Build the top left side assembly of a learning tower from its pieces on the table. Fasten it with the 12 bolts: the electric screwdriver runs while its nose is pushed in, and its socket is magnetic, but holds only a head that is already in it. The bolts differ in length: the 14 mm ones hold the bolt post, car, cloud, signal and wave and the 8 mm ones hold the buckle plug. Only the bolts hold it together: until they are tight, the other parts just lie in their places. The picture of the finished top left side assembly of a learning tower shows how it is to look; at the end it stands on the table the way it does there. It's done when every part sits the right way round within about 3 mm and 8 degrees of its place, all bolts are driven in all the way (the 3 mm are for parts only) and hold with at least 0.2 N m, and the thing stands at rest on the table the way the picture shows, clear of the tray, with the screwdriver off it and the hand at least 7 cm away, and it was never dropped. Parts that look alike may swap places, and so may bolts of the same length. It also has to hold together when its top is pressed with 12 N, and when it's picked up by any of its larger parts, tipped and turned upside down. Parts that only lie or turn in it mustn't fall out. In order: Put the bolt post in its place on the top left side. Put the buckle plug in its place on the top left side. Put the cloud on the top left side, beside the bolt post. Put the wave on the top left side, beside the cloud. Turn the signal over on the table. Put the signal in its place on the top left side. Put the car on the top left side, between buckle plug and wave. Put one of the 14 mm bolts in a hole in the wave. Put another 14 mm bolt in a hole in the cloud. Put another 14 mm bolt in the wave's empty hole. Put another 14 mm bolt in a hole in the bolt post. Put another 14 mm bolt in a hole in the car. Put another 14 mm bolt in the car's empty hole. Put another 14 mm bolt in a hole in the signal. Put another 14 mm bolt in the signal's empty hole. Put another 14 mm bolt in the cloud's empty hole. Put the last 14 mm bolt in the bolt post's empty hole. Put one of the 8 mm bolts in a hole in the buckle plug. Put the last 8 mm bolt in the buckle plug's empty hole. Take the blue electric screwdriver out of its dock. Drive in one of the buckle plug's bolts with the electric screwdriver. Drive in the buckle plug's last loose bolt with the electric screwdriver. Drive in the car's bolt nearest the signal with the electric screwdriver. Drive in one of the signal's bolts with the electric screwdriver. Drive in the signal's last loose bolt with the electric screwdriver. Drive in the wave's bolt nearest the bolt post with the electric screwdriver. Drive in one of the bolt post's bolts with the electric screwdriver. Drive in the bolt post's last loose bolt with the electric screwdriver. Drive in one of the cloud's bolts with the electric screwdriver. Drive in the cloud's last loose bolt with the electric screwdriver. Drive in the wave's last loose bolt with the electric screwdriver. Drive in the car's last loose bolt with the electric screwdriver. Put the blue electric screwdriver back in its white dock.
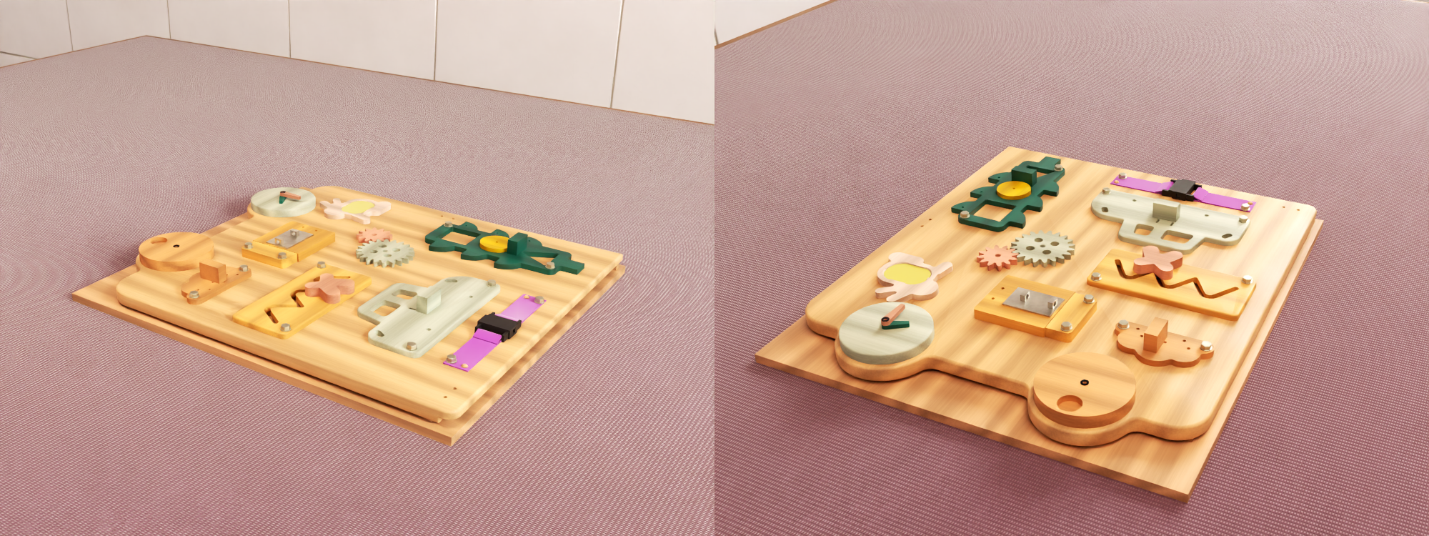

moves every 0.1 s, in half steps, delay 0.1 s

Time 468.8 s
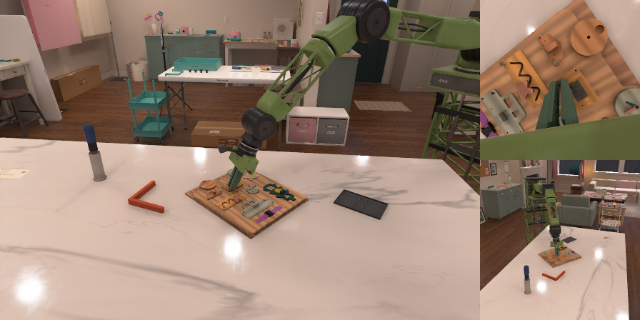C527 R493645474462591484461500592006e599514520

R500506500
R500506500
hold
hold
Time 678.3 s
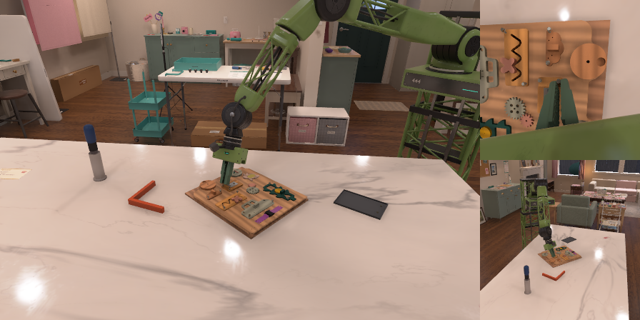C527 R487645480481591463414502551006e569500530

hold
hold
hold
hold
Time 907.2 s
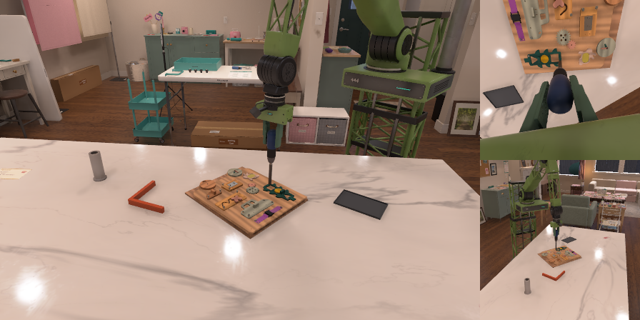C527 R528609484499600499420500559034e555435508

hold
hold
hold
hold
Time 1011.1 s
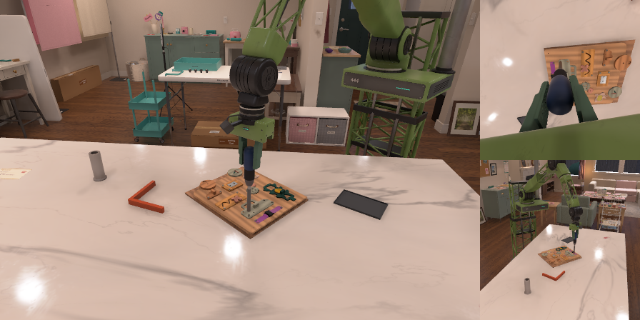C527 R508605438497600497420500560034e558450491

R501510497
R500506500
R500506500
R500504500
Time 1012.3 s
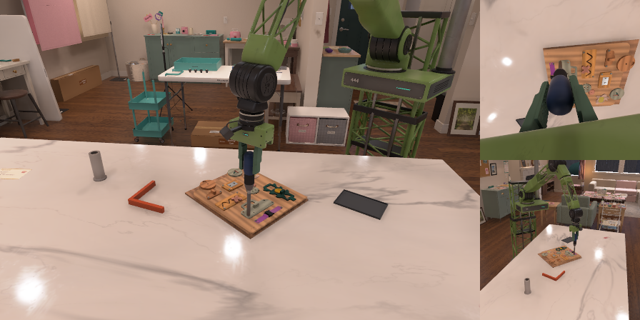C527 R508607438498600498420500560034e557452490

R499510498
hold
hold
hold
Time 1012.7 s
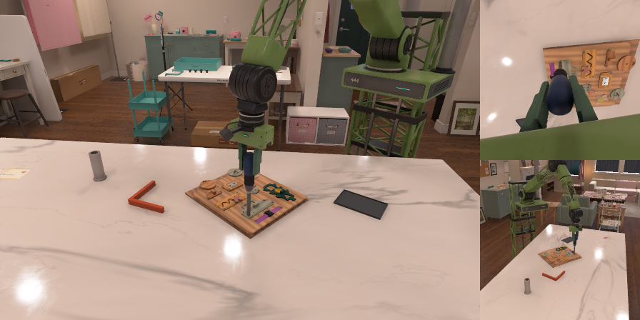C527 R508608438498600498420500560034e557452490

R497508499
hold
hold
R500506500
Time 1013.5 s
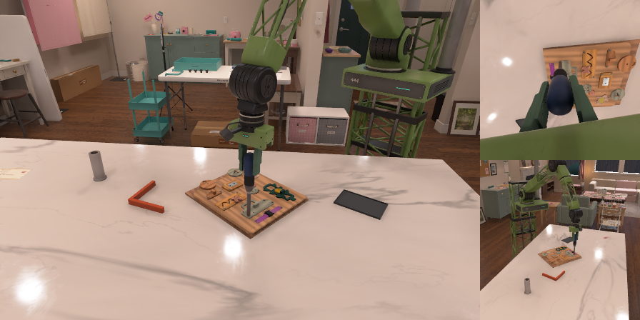C527 R508608438498600497420500560034e557453490

hold
hold
hold
R497508499
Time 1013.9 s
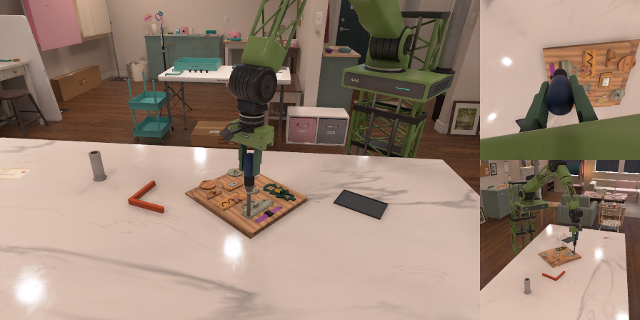C527 R508608438498600498420500560034e557453490

hold
hold
R500508500
hold
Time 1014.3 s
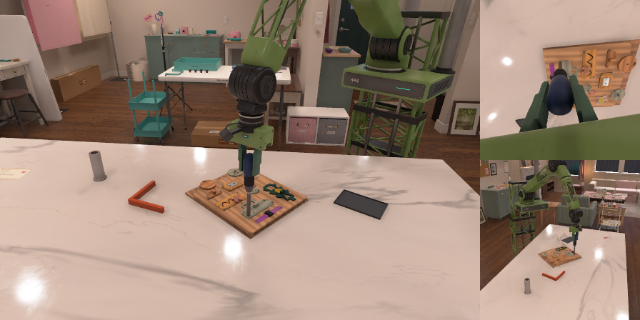C527 R508608438498600498420500560034e557453490

R499508498
hold
hold
hold
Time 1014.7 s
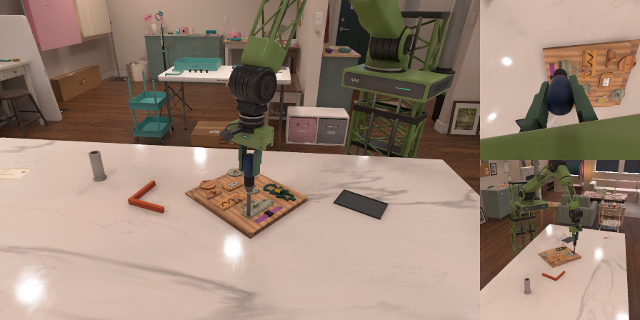C527 R508608438498600498420500560034e557453489

hold
R499510498
hold
hold
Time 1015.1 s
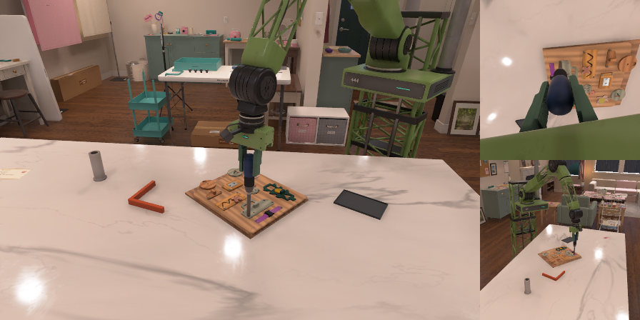C527 R508609438498600498420500560034e557453489

hold
hold
hold
hold
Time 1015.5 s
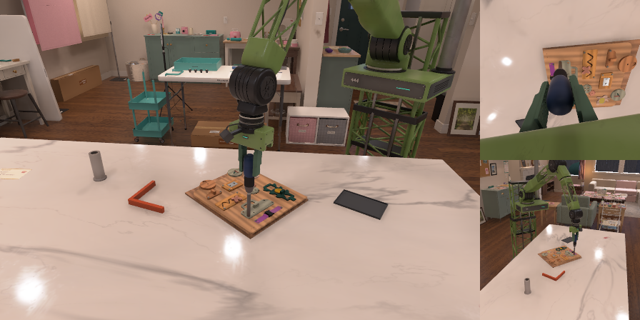C527 R508609438498600498420500560034e557453489

hold
hold
R498510501
hold
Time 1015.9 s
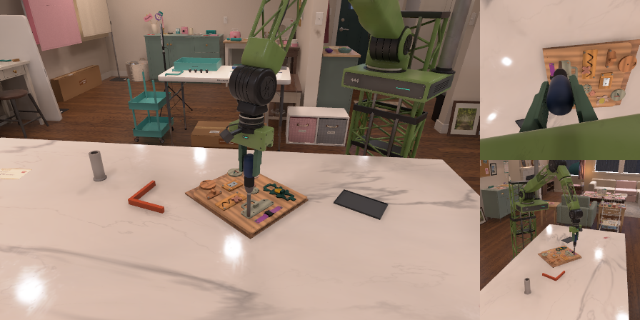C527 R508609438498600498420500560034e557453489

R499508498
R499508498
hold
hold
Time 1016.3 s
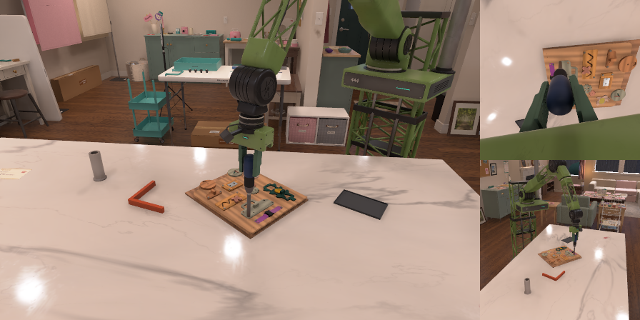C527 R508609438498600498420500560034e557453489

hold
R499510498
hold
hold
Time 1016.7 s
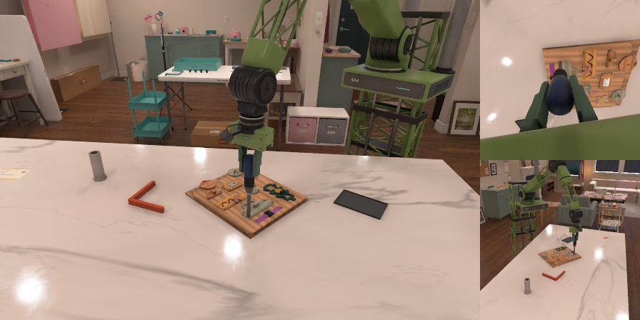C527 R508609438498600498420500560034e557454489

hold
hold
hold
hold
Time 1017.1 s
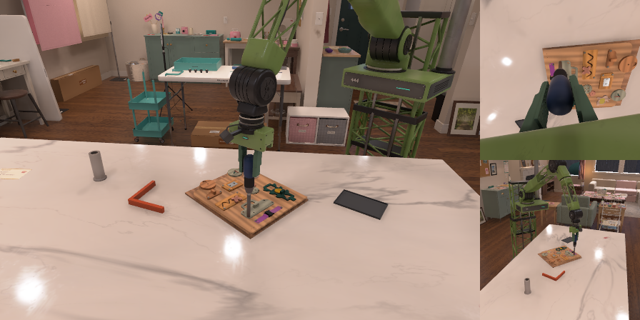C527 R508609438498600498420500559034e557454489

hold
R498510501
hold
hold
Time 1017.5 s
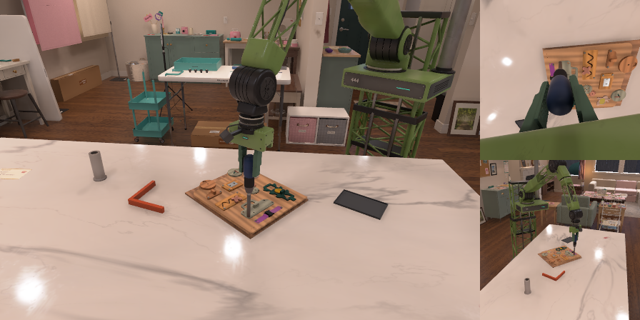C527 R508609438498600497420500560034e557453489

hold
hold
R500508500
hold
hold
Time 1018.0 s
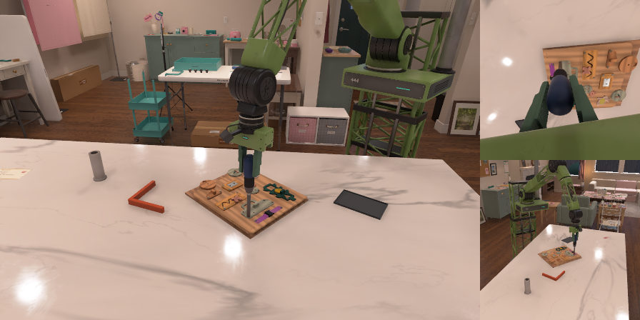C527 R508609438498600497420500560034e557453489

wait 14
R499506498
R499500498
R500492500
R500482500
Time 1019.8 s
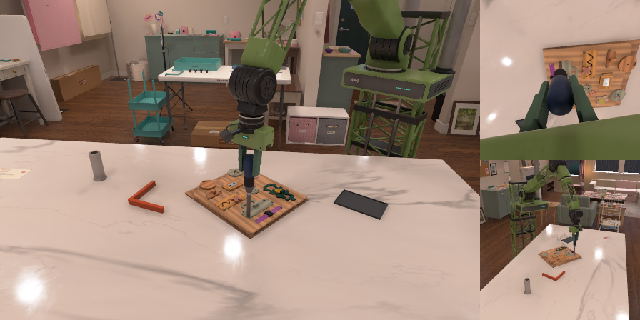C527 R508608438498600498420500560034e557453490

R498472501
R499464498
R499466498
R500462500
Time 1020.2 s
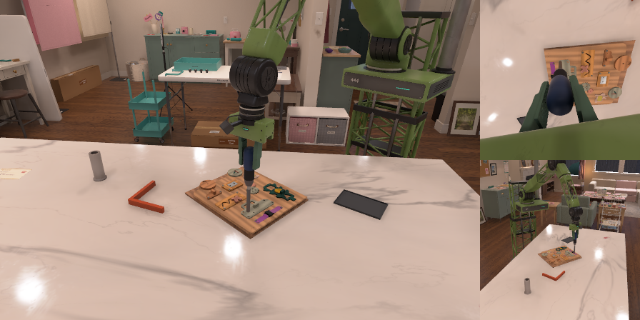C527 R507602437497600497420500560034e559448491

R501456502
R504462502
R503478501
hold
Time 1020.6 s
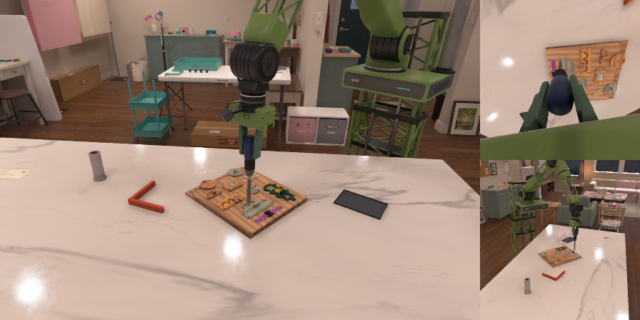C527 R508595438497600497420500560034e561443494

hold
hold
hold
hold
B502497497
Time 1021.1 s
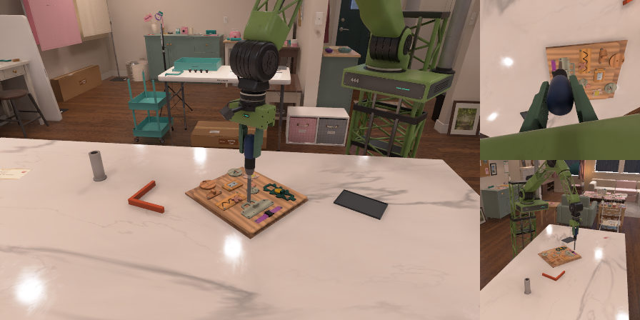C527 R508595438497600497420500560034e561443494

B509489486
B519477470
B529467457
B535463450
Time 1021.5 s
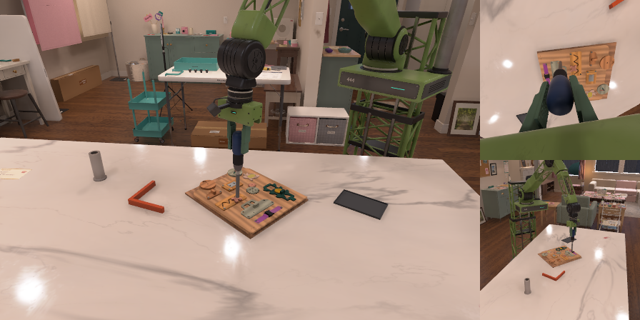C527 R490594449497600497424499565034e541443504

B535464451
B530471458
B522481471
B510492487
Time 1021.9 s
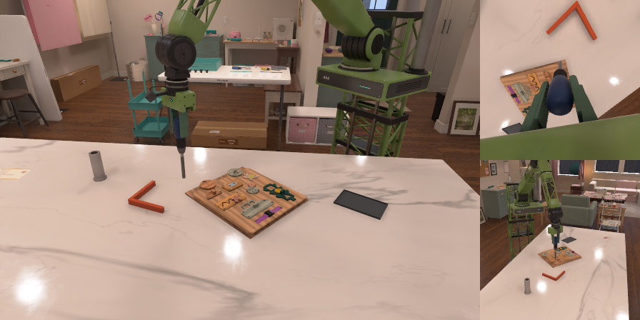C527 R448595477497600497433500575034e510443523

hold
hold
hold
hold
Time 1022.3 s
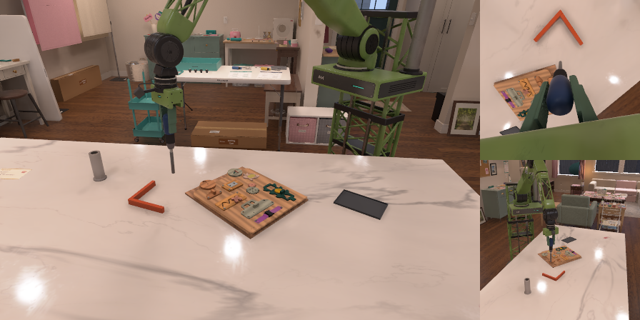C527 R446594479496600498434499575034e510443523

hold
hold
hold
hold
hold
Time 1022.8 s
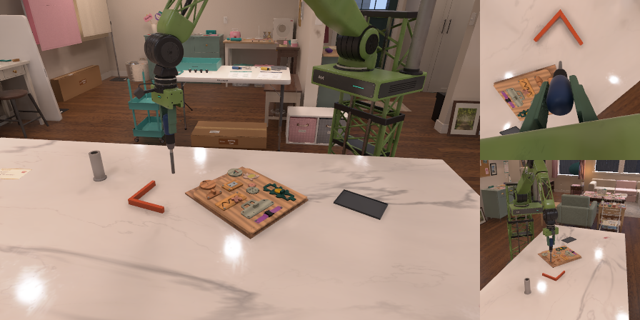C527 R446595479497600498434500575034e510443523

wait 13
R494498502
R483496504500502500500
R462494508502506499500
R441492516502508499500
R419488526501510497500
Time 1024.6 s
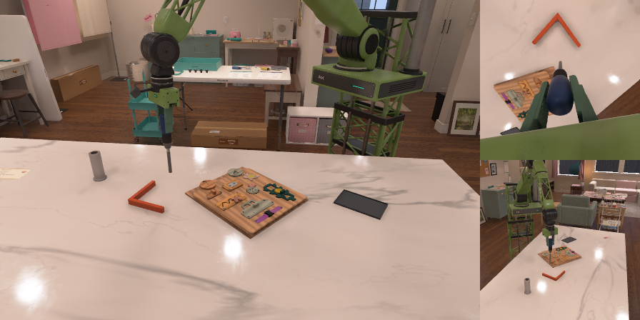C527 R440594480497600499436499577034e506446525

R404482533499512498500
R395480534500514500500
R394482533502514499500
R394486533500512500500
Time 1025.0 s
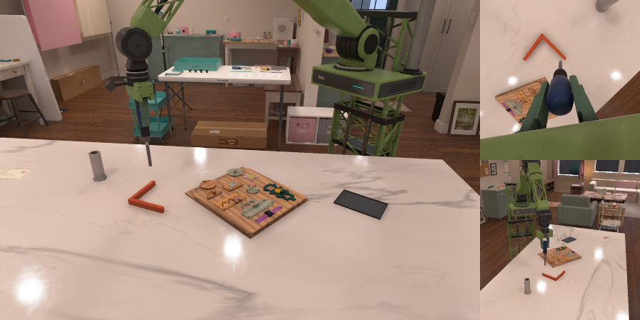C527 R419590487499600499444500583034e496454532

R394484533500512500500
R396482531501512502500
R399482529499512503500
R402484530499510503500
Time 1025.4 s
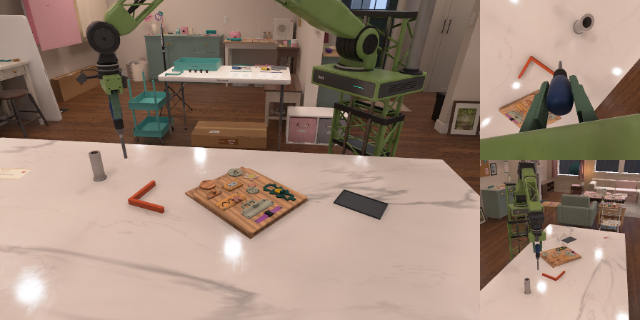C527 R396587494499600500452500588034e486467538

R403488534499510503500
R414492529498510504500
R432490524498508504500
R453488517499506503500
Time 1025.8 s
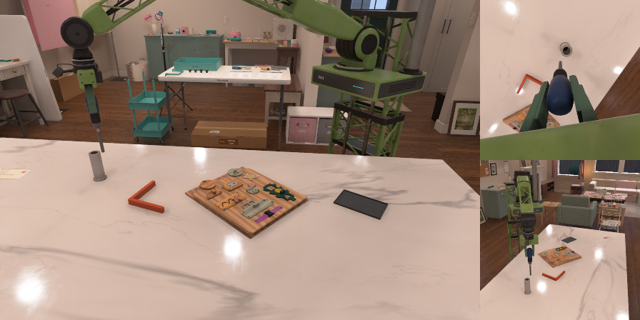C527 R376584501498600499458500591034e477480543

R470494508499504503500
R483496504
hold
hold
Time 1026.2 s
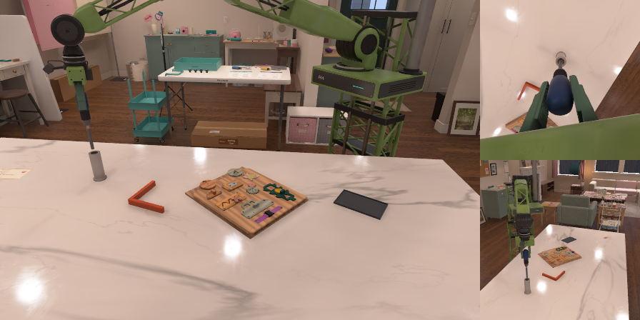C527 R370583503496600499461500592034e475484544

hold
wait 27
R500504500
R500512500
R501526502501500497500
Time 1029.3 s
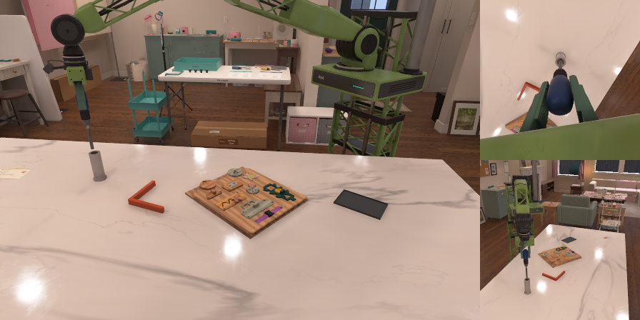C527 R370584503496600499461500592034e475485544

R501542502
R500554500502500499500
R500556500
R502558499
